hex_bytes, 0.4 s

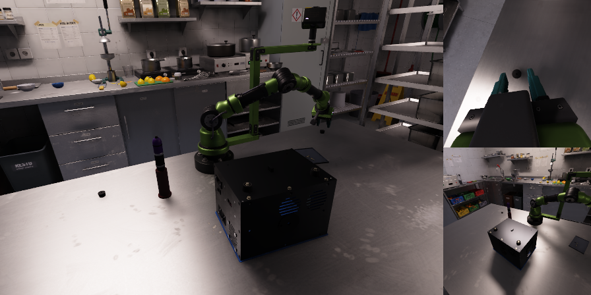R 530 464 1269, 34 79 51, 82 1 -57, 44. Camera 524, -1 42 91, 100 3 0

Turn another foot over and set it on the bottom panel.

82B7E9881800800800897
